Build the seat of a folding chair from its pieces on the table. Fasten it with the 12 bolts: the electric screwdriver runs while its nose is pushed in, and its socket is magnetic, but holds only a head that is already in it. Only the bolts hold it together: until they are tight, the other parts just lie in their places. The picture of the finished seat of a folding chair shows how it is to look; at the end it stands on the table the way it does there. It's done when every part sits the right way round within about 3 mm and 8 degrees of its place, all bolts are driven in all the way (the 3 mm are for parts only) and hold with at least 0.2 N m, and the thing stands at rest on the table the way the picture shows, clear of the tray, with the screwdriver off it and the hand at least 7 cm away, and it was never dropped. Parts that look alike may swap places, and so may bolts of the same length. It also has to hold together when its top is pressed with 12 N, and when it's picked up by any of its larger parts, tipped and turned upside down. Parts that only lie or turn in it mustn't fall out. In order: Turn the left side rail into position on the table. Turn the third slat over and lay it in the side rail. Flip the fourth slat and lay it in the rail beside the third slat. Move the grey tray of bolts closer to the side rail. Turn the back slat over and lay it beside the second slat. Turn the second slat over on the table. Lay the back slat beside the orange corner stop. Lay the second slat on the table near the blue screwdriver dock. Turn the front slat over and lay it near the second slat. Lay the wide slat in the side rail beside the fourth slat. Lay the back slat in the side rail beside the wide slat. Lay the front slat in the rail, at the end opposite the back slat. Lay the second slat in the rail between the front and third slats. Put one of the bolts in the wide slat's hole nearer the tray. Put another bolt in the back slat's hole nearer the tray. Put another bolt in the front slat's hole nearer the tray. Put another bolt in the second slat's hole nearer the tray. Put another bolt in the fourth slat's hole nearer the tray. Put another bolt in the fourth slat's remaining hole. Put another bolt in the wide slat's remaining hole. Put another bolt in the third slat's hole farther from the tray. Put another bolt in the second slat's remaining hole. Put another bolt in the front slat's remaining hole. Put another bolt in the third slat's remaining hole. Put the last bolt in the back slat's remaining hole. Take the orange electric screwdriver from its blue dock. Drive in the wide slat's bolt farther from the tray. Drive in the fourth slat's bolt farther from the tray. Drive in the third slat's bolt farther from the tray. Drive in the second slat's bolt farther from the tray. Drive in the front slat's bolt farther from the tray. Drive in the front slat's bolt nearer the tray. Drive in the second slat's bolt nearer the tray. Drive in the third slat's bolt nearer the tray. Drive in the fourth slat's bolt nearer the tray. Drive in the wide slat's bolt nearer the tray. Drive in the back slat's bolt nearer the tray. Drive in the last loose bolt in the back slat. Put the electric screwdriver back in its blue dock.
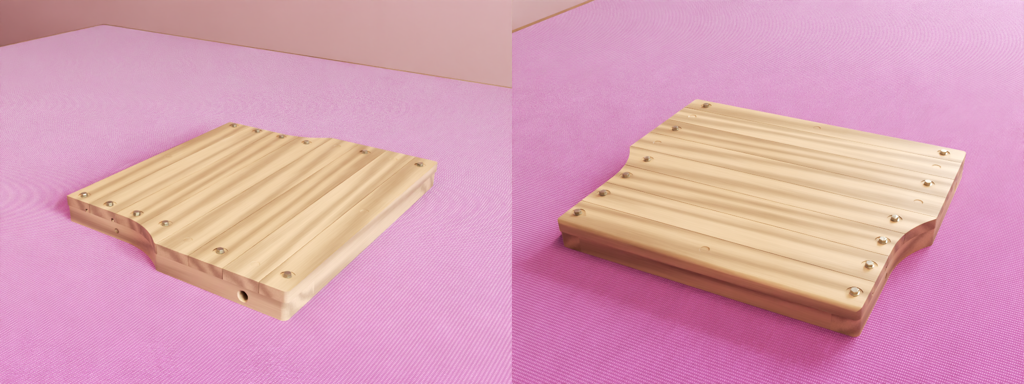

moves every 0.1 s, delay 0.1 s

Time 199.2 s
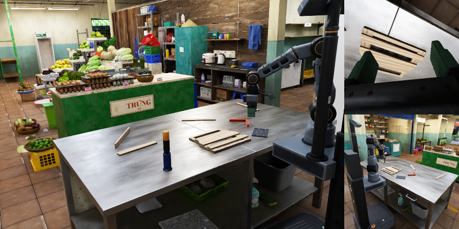C516 R605608612501600501463501407093e675520583

R505500507500502500500 B490501437
R505500507500502500500 B489501433
R505500506500502500500 B488501430
R505500504500502500500 B488501426
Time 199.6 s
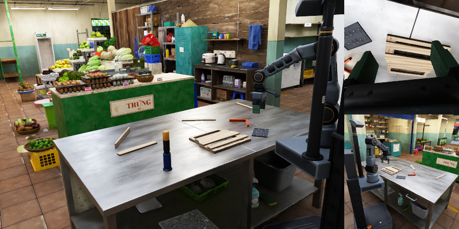C516 R620608626501600500443501418093e680520581

R504500504500502500500 B487501422
R504500504500502500500 B487501419
R504499503 B486501418
R503500502500501500500 B486501417
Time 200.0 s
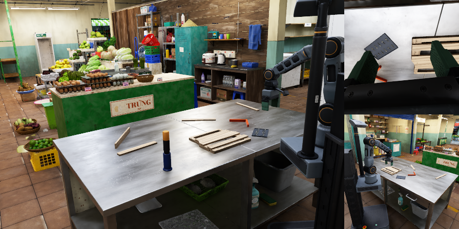C516 R640608637501600500423501436093e686520578

R503500501 B486501414
R503500501500501500500 B486501413
B486501414
B486501416
